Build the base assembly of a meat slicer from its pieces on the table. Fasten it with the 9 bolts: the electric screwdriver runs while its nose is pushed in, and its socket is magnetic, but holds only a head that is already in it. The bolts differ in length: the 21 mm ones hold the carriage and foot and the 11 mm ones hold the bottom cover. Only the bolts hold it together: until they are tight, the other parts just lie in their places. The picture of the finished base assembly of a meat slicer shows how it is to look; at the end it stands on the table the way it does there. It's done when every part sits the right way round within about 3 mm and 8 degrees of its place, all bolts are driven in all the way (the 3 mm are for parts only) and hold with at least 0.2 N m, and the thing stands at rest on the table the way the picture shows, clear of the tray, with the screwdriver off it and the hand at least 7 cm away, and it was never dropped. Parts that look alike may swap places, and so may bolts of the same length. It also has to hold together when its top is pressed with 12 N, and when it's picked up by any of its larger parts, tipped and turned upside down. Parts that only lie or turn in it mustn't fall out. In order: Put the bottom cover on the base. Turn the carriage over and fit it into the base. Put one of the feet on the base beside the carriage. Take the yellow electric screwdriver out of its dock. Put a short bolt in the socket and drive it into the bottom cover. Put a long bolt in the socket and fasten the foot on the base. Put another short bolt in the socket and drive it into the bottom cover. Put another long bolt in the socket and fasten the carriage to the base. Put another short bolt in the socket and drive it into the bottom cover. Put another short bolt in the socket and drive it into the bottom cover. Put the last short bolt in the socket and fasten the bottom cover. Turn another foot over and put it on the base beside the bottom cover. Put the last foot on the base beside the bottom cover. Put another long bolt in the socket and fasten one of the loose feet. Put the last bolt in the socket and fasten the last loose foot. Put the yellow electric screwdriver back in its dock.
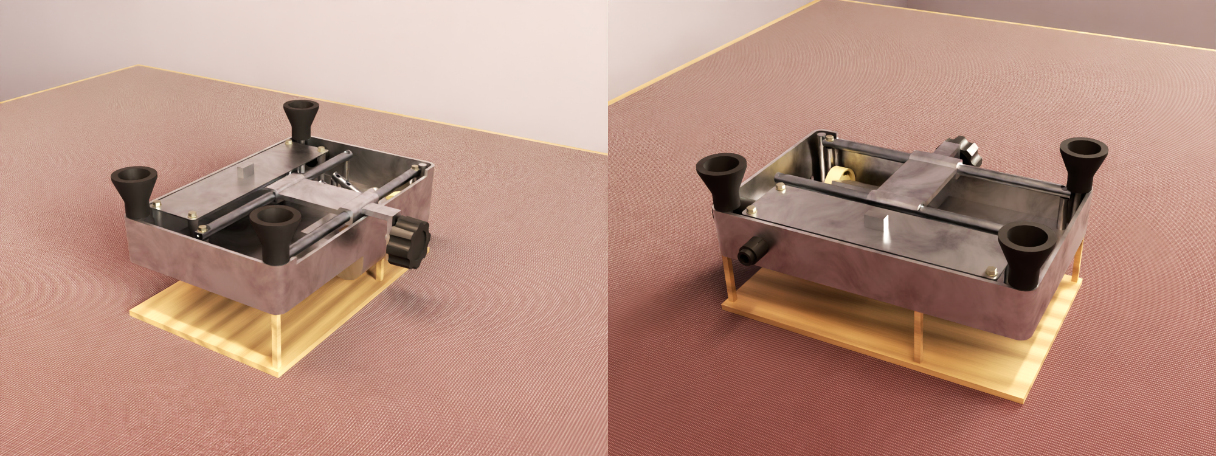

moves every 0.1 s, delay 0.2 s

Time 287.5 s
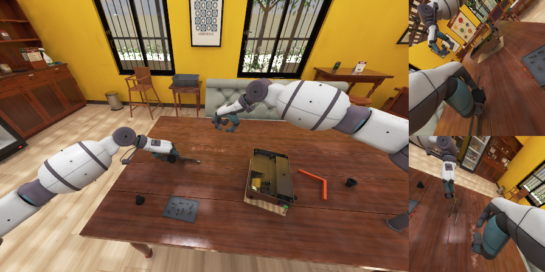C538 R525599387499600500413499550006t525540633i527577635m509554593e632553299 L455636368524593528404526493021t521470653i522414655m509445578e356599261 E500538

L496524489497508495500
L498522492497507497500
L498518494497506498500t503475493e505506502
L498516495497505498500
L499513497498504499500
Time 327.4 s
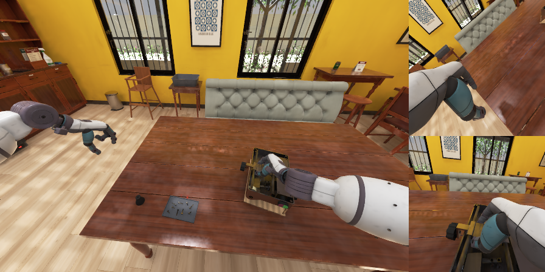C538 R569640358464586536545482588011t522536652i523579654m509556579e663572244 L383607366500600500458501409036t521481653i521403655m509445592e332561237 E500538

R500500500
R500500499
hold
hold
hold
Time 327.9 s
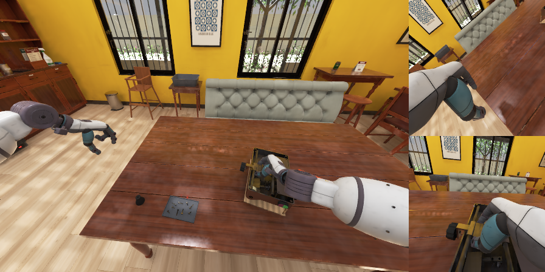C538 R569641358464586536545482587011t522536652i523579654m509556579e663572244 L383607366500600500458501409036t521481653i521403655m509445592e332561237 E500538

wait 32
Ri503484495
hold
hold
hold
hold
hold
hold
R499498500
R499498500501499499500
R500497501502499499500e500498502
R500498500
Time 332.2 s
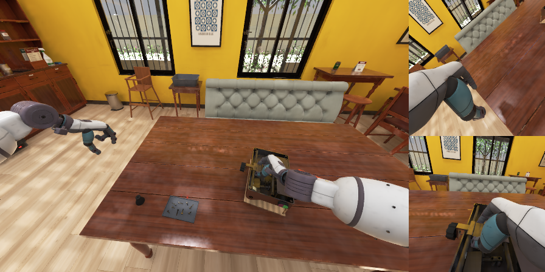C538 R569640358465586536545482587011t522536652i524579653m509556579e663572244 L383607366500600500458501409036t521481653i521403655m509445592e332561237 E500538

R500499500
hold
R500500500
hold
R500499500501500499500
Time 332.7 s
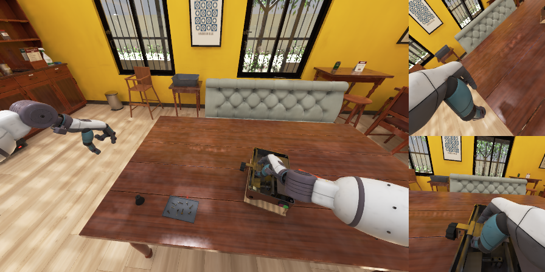C538 R569640358465586537544480588011t522536652i524579653m509556579e664571244 L383607366500600500458501409036t521481653i521403655m509445592e332561237 E500538

hold
hold
hold
hold
hold
hold
hold
hold
hold
hold
hold
hold
hold
Rt502512497
hold
hold
Rt502512498
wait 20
Rt502513497
hold
hold
Rt502512498i502485496
R500500500t501506499i501493498
Rt500499500i500499500
Ri500501500
hold
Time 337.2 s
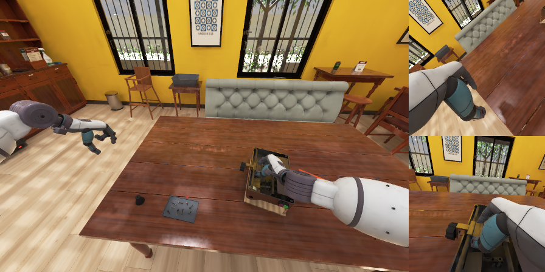C538 R569640358466586538544479587012t523535652i524580654m509556579e663571245 L383607366500600500458501409036t521481653i521403655m509445592e332561237 E500538

Rt501500500
Rt500499500i500500499
Rt500495500i499505500m500500501
Rt499488500i498512500m500499507
Rt499486501i498517501m500498509
Rt499490501i498511501m500498509
Rm499500507
Rm500500503
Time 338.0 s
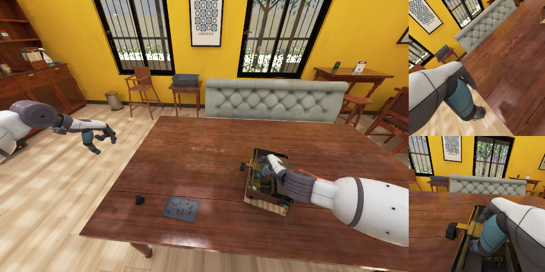C538 R569640358466586538544479587033t522521653i522595654m509554586e663571245 L383607366500600500458501409036t521481653i521403655m509445592e332561237 E500538

Rm500501504
R500502500m500501504
Rm499501505
Rm499501505
Rm499501505
hold
Rm500502504
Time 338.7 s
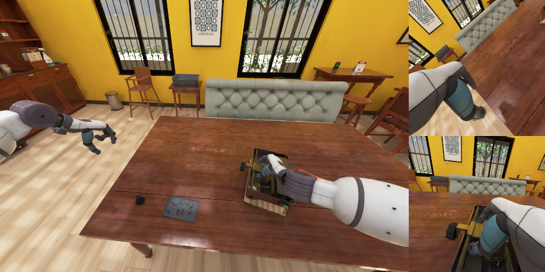C538 R569639358466586538544479587036t522519653i521597655m508554592e664571245 L383607366500600501458501409036t521481653i521403655m509445592e332561237 E500538

R500503501499500501500
hold
hold
Rt500499500
hold
Rm500501503
hold
hold
Rt499498500
Rm500500503
hold
hold
Rm500500502
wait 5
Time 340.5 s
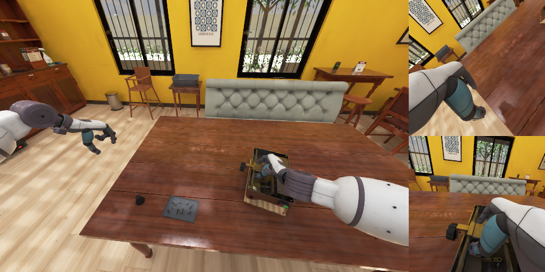C538 R569639358466586537544480587037t521519653i521597655m509555593e664571245 L383607366500600500458501409036t521481653i521403655m509445592e332561237 E500538

Rm500501501
hold
Rt500498500
Rt500498499
Rm499500502
hold
hold
hold
Rt500499501m500500502
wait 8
Rm501500502
hold
hold
hold
hold
hold
Rm499499502
hold
hold
R500503500t501499500
R500502500m500500501
R501500500
R501498499m500501501
R502494498t499501500
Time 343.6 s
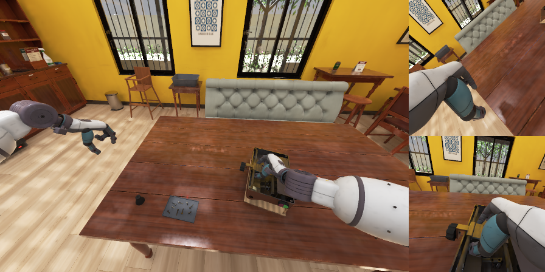C538 R569639358466586537544480587037t522518653i521597655m508553593e664571245 L383607366500600500458501409036t521481653i521403655m509445592e332561237 E500538

R503489496m500501500
R505486495m500500499
R506484494
R506482493
R505479493
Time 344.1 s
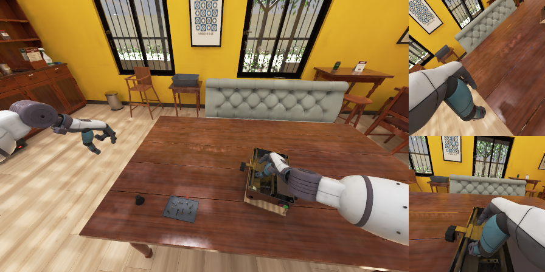C538 R570635356465586537544480587037t521519653i521597655m508554594e665568242 L383607366500600500458501409036t521481653i521403655m509445592e332561237 E500538

R505476494
R504473496
R503472497
R501473498e503485496
R500477499
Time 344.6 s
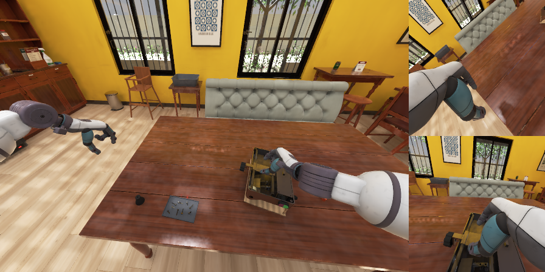C538 R573624353465586537544480587036t521519653i521597655m508554593e668562238 L383607366500600500458501409036t521481653i521403655m509445592e332561237 E500538

R500483500
R501490500
R501494500
hold
hold
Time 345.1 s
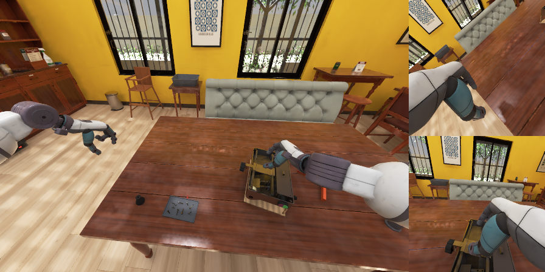C538 R573614353465586537544480587036t521519653i521597655m508554593e669557236 L383608366500600500458501409036t521481653i521403655m509445592e332561237 E500538

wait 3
B499498500
B498495500
B496491500
B494488500
B493484499
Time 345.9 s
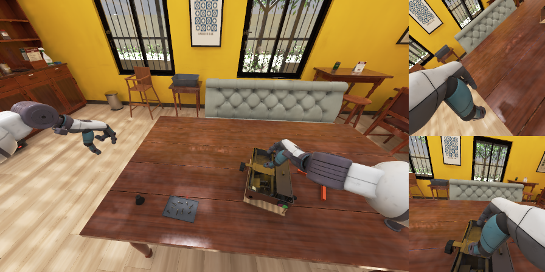C538 R573613353465586537544480587036t521519653i521597655m508554593e669557236 L383608366501600500458501409036t521481653i521403655m509445592e333561237 E500538

B491481499
B490478499
B488475500
B487472500
B486469499
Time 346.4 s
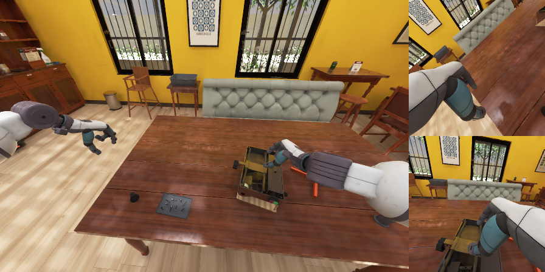C538 R573613353465586537544480587036t521519653i521597655m508554593e670557236 L383608366500600500458501409036t521481653i521403655m509445592e334561236 E500538

B485467499
B484465499
B483463499
B483461499
B482460499
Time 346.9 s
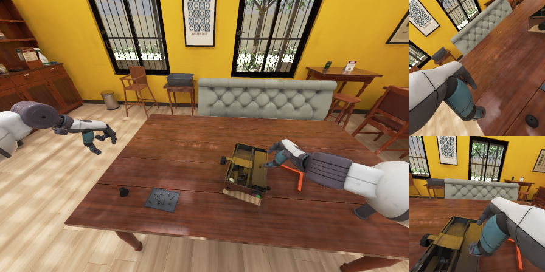C538 R573613353465586537544480587036t521519653i521597655m508554593e669557236 L383608366500600500458501409036t521481653i521403655m509445592e332561237 E500538

B482460499
B481459499
B481459499
B481459499
B482460499
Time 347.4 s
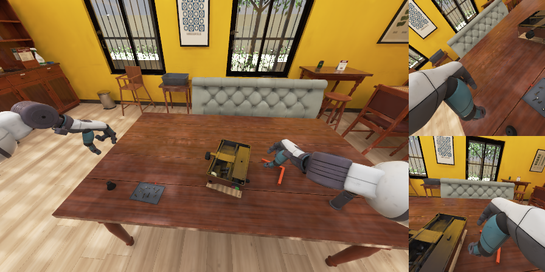C538 R573613353465586537544480587036t521519653i521597655m508554593e669557236 L383608366500600500458501409036t521481653i521403655m509445592e332561237 E500538

B482461499
B483462499
B484463499
B484465500
B485467500
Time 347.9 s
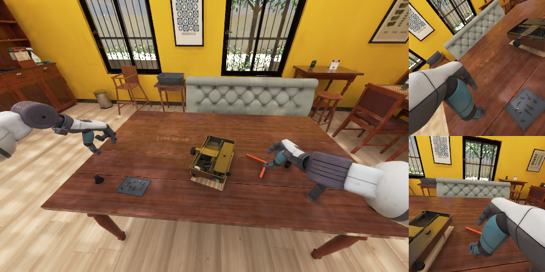C538 R573613353465586537544480587036t521519653i521597655m508554593e669557236 L383608366500600500458501409036t521481653i521403655m509445592e332561237 E500538

B486470499
B487472499
B488475499
B490478500
B492481499
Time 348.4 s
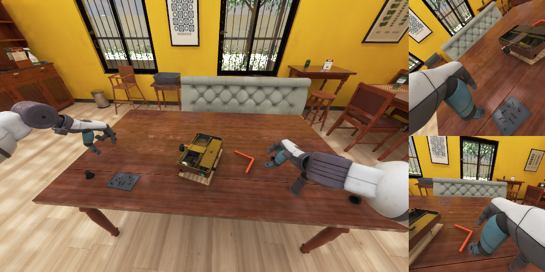C538 R573613353465586537544480587036t521519653i521597655m508554593e670557236 L383608366500600500458501409036t521481653i521403655m509445592e333561236 E500538

B493484500
B495488500
B496492500
B498496499
hold
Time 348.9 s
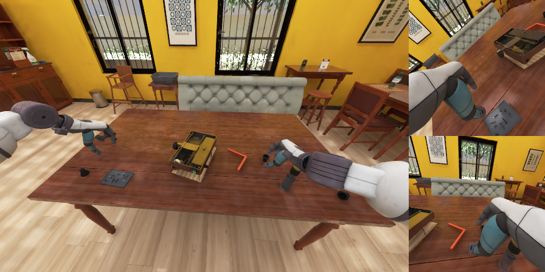C538 R573613353465586537544480587036t521519653i521597655m508554593e669557236 L383607367500600501458501409036t521481653i521403655m509445592e332561237 E500538

hold
hold
hold
hold
hold
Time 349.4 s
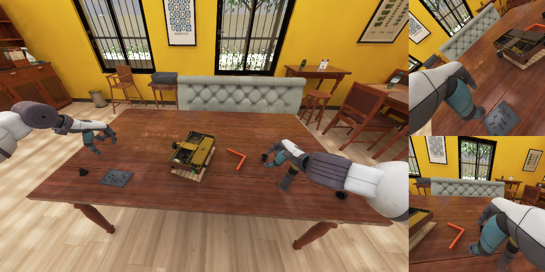C538 R573613353465586537544480587036t521519653i521597655m508554593e669557236 L383608366500600500458501409036t521481653i521403655m509445592e333561237 E500538

hold
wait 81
Lt500503501i500496501
Lt500512501i500486501
Lt500520501i500476500
Lt501523500i501475498
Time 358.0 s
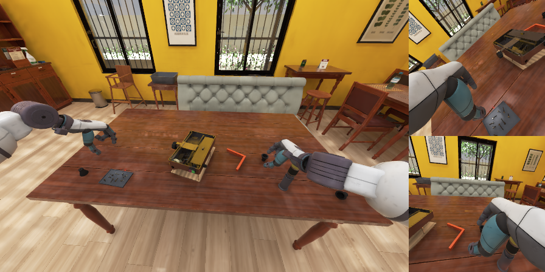C538 R573613353465586537544480587036t521519653i521597655m508554593e669557236 L383608366500600500458501409043t521485654i521397656m509445592e332561237 E500538

Lt500522498i501483497
hold
Li500496499
hold
hold
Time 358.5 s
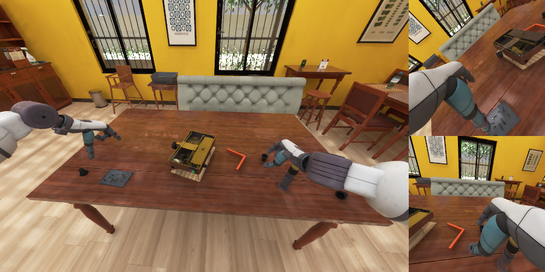C538 R573613353465586537544480587036t521519653i521597655m508554593e669557236 L383608366500600500458501409083t521512652i522372653m509445592e332561237 E500538

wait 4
R501498500i500499500 L498501500t500493501i500503501
R503495500499499499500t500504500i501495500m500500498 L495502500500499500500t500489501i500507501
R507489500499498498500t500508499i501491499m500500496 L490504501500497500500t500487501i500509501
R512483501498497496500t501511499i502489499 L483506501500495500500t500489500i500510500
R519478501496496494500t500499500i500502500m500500502 L474509501500494500500t500489500i500510500
R527476501495495492500m500500503 L465511502500492500500t500489500i500510500
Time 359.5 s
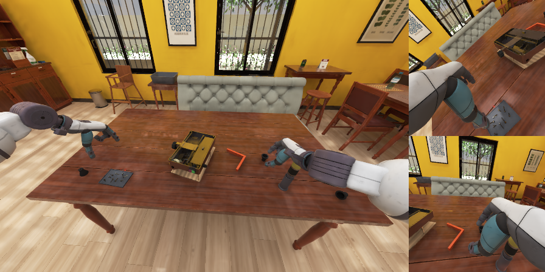C538 R575611353466587536543480588031t521522653i522593655m508554591e669556235 L381609367500600500460500408070t522503653i522380655m509445592e332561236 E500538

R533479500494494490500 L461514502500491500500t500491498i499510499
R537483500493492489500 L460515501500490500500t501490492i500511494
R540489500493492488500 L463513500500491501500t502489484i501511488
R542496499493491486500 L468511500500492501500t502490482i502510484
R544499497494491485500 L476508500501494501500t501493488i502508487
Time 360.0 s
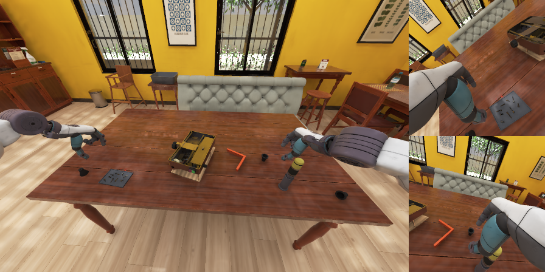C538 R592600353478595524529483594032t521521653i522595655m509554593e672546226 L361615367501600500475500403041t522484649i522399651m509445592e331558231 E500538

R545500496494491485500 L484505500500496501500t500493495i502509493
R545500493494491485500 L490503499t500491498i502509497
R544502492495491485500 L496501500500499500500t500490499i501509499
R543505491496492486500 Lt500494500i501509500
R541511490497492486500 Lt501495500
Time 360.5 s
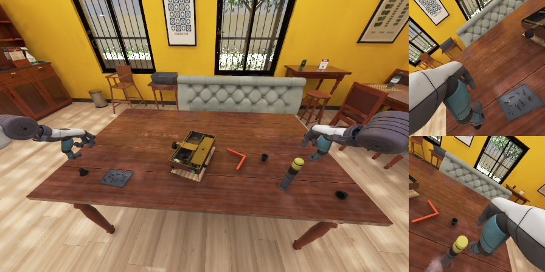C538 R613600351499599513511488599033t521521653i522595655m509554593e673542220 L352618367500600500482500402022t524472634i525413636m509445592e330557230 E500538

R540517489497493486500 Lt501494500i501505500
R537524489497493487500 Lt500493500i501505500
R536529489498493488500 Lt500504499i501503499
R535533488499493488500 Lt500499498i501507497m500500498
R534533487499493488500e500497488 Lt501493496i502512495m500501496
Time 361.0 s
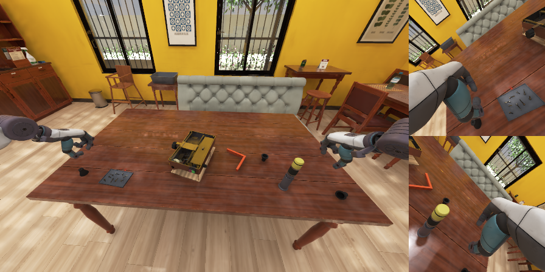C538 R637608345524597508493493600033t521521653i522595655m509554593e673537210 L352619367500600500483500401005t524460633i527424636m509445592e330557230 E500538

R534534486499493488500 Lt501486495i502514494
R533534485500494488500 Li502509496m500500496
R532534484500494489500 Lt499502503i498490504m500500503
R528533485500494490500 Li498489505m500500503
R524531488500495491500 Lm500500505
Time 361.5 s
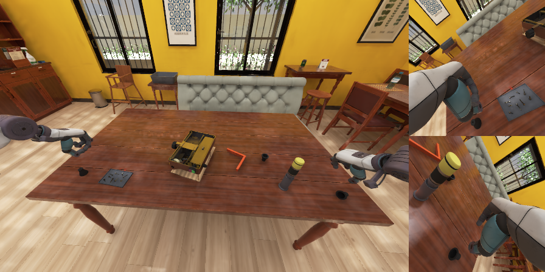C538 R654623338541591511481497598033t521521653i522595655m509554593e673534205 L352618367500600500483500401000t525453629i529437630m509446588e330557229 E500538

R518528491501497493500
R513523494501498496500 Lt500501501
R507518496500498498500
R503511498
R500506500
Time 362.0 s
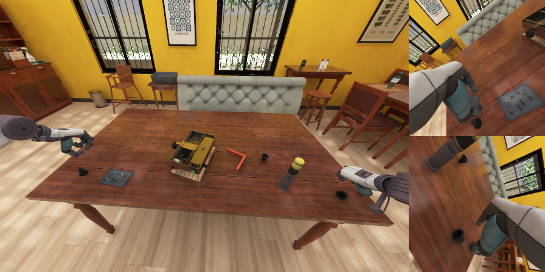C538 R666639333552584515473499596033t521521653i522595655m509554593e673534205 L352618367500600500483500401001t524457633i527426635m509446593e330557229 E500538

hold
R500501500
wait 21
R500501500
R499503500
R499507501
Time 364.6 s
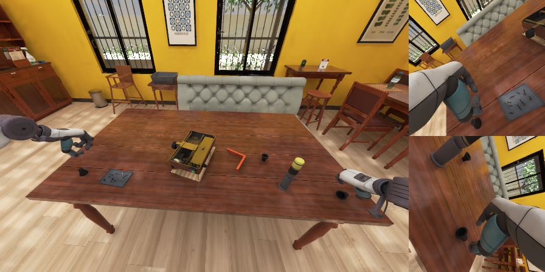C538 R667642332553584515472500596033t521521653i522595655m509554593e673535205 L352618367500600500483500401001t524458633i527426635m509446593e330557229 E500538

R500513501
R500519501500501500500
R501521501
R503519502
R505516502
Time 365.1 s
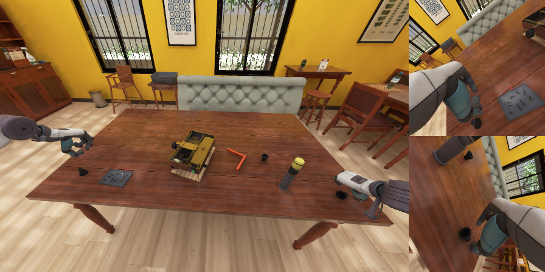C538 R666647333553584515473500596033t521521653i522595655m509554593e673537208 L352618367500600500483500401001t524458633i527426635m509446593e330557229 E500538

R507513502
R508512502
R506511501
R505509501
R503505501
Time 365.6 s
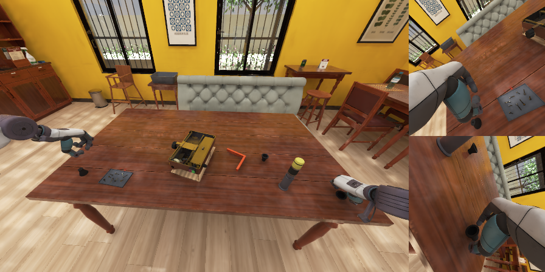C538 R669656334553584515473500596033t521521653i522595655m509554593e673542212 L352618367500600500483500401001t524458633i527426635m509446593e330557229 E500538

hold
R501501500
hold
hold
hold
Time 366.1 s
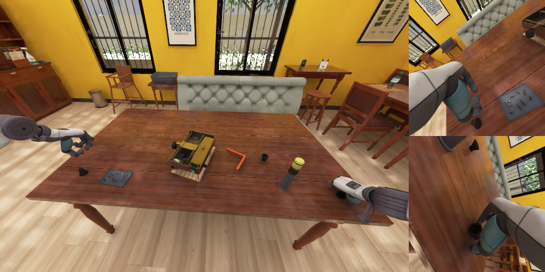C538 R671658334553584515473500596033t521521653i522595655m509554593e673542213 L352618367500600500483500401001t524458633i527426635m509446593e330557229 E500538

Rt500504500i500498500
Rt500506500i500495500
Rt500506500
Rt500504500i500495500
Rt500504500i500495500
Ri501495500
Rt500503500i501495500
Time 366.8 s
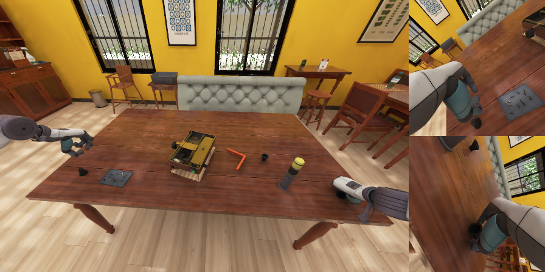C538 R671658334553584515473500596023t522528653i522588655m509554593e673542213 L352618367500600500483500401001t524458633i527426635m509446593e330557229 E500538

Rt500504500i501495500
Rt500504500i500496500
Rt500504500i500496500
Rt500504500i500496500
Rt499500500i500499500
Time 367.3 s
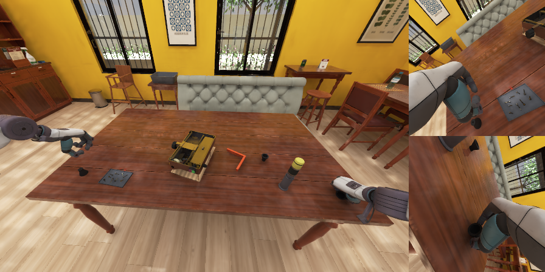C538 R671658334553584515473500596014t522533653i523582655m509554593e673542213 L352618367500600500483500401001t524458633i527426635m509446593e330557229 E500538

Rt500504499i501495499m500500499
Rt500509498i501491498m500500496
Rt501512497i501489497
Ri501490497m500500496
Rt502512497i502489497m500500496
Rm500500496
